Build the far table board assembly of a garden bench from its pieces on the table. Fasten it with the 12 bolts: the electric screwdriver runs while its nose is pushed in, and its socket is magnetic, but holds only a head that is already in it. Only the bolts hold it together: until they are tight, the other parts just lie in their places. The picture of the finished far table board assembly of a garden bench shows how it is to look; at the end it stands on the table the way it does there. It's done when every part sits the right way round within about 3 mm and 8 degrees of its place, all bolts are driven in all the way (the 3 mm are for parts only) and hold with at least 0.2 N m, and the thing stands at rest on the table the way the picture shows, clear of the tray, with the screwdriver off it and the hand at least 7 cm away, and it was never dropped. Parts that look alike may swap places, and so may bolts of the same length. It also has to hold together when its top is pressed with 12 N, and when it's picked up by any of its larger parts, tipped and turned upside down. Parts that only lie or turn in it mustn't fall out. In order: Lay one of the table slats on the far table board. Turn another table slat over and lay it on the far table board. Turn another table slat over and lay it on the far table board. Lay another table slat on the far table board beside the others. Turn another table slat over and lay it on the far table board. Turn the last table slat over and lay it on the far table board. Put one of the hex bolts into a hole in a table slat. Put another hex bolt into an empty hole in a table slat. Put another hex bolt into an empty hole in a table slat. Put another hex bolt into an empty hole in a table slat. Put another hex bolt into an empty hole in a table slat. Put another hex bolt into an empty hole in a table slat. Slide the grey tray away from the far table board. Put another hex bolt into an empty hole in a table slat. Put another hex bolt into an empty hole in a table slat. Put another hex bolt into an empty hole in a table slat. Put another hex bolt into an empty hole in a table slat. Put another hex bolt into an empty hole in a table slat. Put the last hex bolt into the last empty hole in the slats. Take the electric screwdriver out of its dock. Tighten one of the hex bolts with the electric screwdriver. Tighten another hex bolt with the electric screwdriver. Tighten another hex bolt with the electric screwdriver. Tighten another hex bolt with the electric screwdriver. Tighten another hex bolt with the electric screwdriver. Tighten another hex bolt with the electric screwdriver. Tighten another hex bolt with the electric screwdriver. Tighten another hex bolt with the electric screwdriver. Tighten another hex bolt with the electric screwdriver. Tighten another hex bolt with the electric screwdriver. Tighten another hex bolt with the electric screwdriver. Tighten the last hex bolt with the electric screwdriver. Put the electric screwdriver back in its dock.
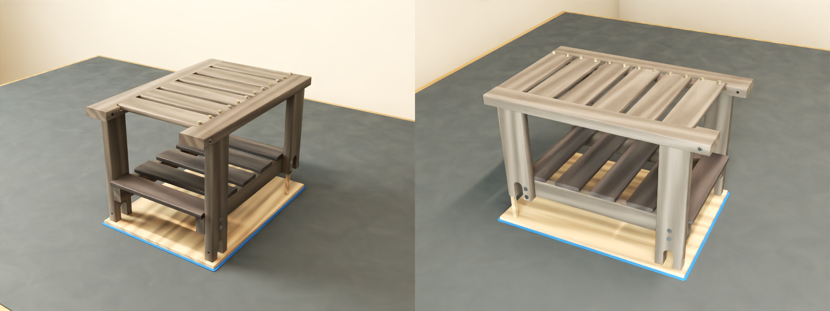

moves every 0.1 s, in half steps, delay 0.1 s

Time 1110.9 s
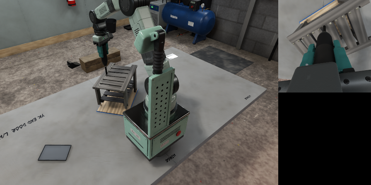C538 R442637518500600500553500585037e492549462

hold
hold
hold
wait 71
R500500500
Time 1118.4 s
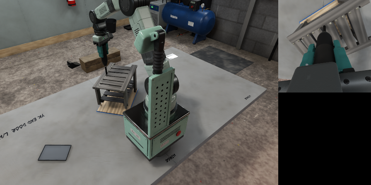C538 R442637518500600500553500585037e492549462

R500488500
R500478503
R502474506
R504474515
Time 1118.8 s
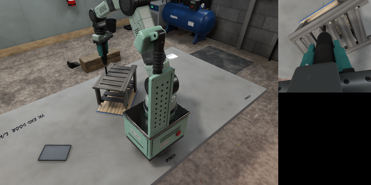C538 R442634518500600500553500585037e493548461

R505484526
R506494531
R506502524
R503506513
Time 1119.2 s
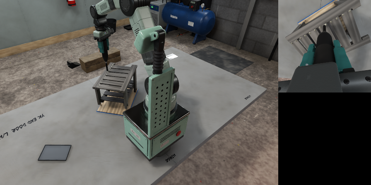C538 R443632523500600500553500585037e493549463

R499504506
R500502500
R500504500
R500504500
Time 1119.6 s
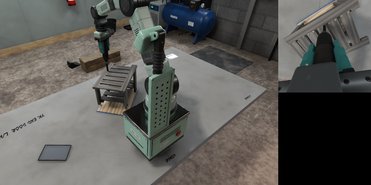C538 R443633524500600500553500585037e492550465

hold
R502502499
R502504499
R502504499
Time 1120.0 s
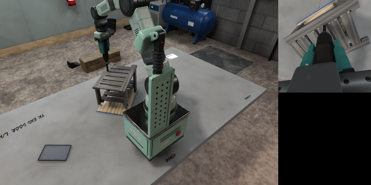C538 R443634524500600500553500585037e492550465

R500504497
R500506497
hold
R500506500
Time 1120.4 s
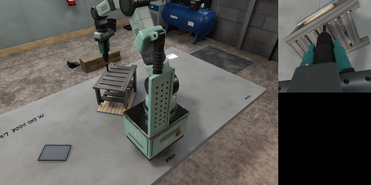C538 R443634524500600500553500585037e492550464

R500508500
hold
hold
hold
hold
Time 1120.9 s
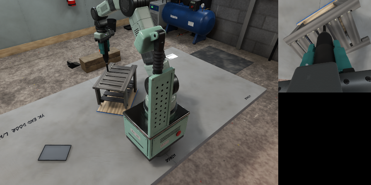C538 R443635524500600500553500585037e492550465

hold
hold
hold
hold
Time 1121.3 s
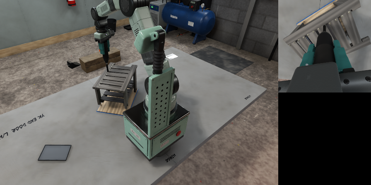C538 R443635524500600500553500585037e492550465

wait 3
R500506500
hold
R500508500
hold
R500508500
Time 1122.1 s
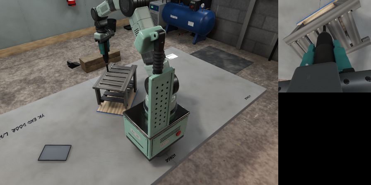C538 R443635524500600500553500585037e492550465

R500508500
hold
hold
hold
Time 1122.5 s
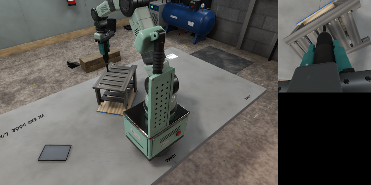C538 R443635524500600500553500585037e492550465

hold
R500508500
hold
hold
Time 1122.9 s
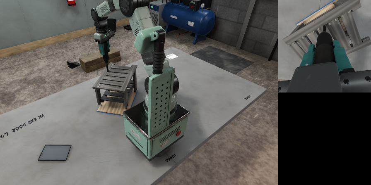C538 R443636524500600500553500585037e492550465

hold
hold
hold
hold
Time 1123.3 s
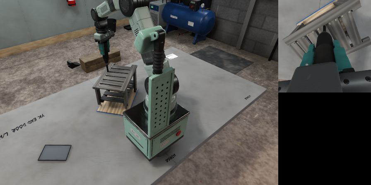C538 R443636524500600500553500585037e492550465

R501508502
hold
hold
hold
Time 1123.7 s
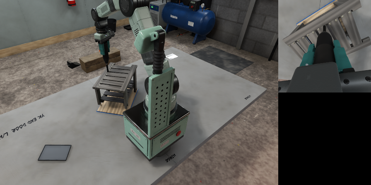C538 R443636524500600499553500585037e492550465

hold
R500508500
hold
hold
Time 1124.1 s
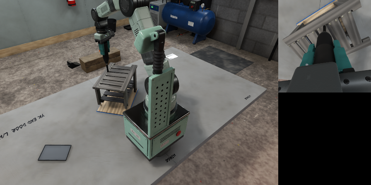C538 R443636524500600500553500585037e492550465

hold
hold
hold
hold
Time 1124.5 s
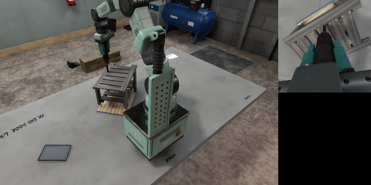C538 R443636524500600500553500585037e492550465

hold
R500508500
hold
hold
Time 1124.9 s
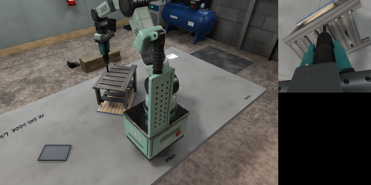C538 R443636524500600500553500585037e492550465

hold
hold
hold
hold
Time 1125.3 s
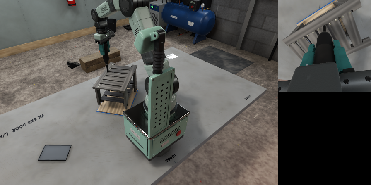C538 R443636524500600500553500585037e492550465

R500508500
hold
hold
hold
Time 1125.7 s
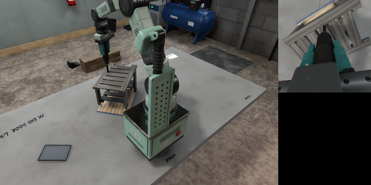C538 R443637524500600500553500585037e492550465

hold
hold
R500508500
hold
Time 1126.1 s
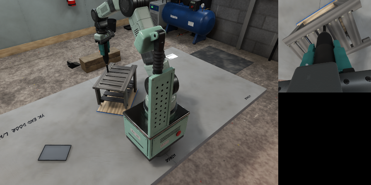C538 R443637524500600500553500585037e492550465

hold
hold
hold
hold
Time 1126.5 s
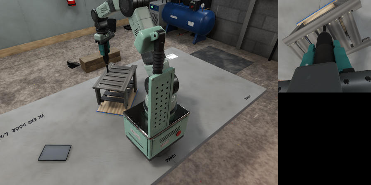C538 R443637524500600500553500585037e492550465

hold
hold
hold
hold
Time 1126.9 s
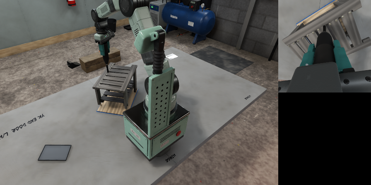C538 R443637524500600500553500585037e492550465

hold
hold
hold
hold
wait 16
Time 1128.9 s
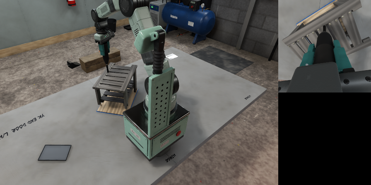C538 R443637524500600500553500585037e492550465

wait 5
R501504502
R501492502
R501482502
R501476504
R503472510
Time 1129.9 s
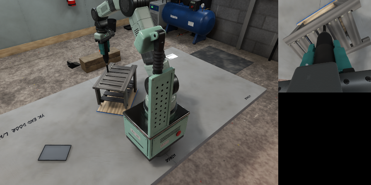C538 R443635524500600499553500585037e492550465

R505480519
R507492525
R506500524
R504504515
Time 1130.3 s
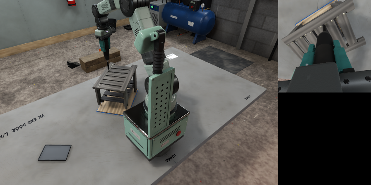C538 R444632528500600500553500585037e492551466

R502504506
R501504502
R500504500
R500504500
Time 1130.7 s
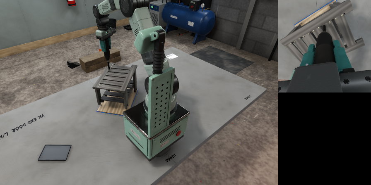C538 R445634529500600500553500585037e492552467

hold
R500500500
R498502501
R500502503
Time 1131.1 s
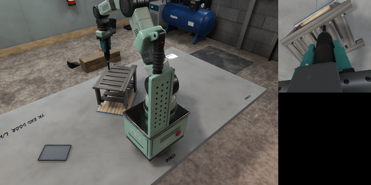C538 R445634529500600500553500585037e492552468

R500504503
hold
R500506500
hold
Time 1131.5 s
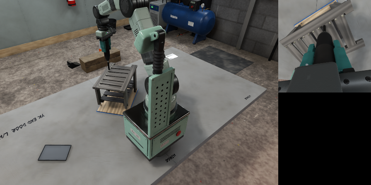C538 R444634529500600499553500585037e492552468

R500506500
R500506500
hold
hold
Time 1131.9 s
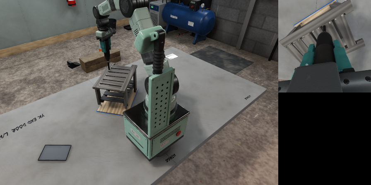C538 R444634529500600499553500585037e492552468

hold
hold
hold
hold
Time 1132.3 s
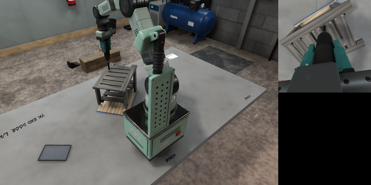C538 R444635529500600500553500585037e492552468

hold
hold
hold
R500504500
hold
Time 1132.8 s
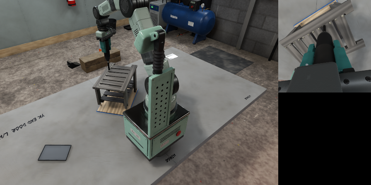C538 R444635529500600500553500585037e492552468

R500506500
R500508500
hold
R500508500
hold
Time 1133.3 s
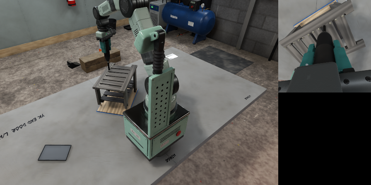C538 R444635529500600500553500585037e492552468

R500508500
hold
hold
hold
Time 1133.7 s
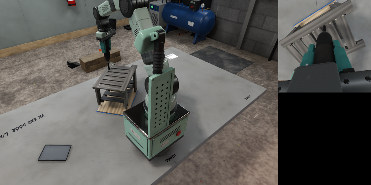C538 R444636529500600500553500585037e491552468

hold
R500508500
hold
hold
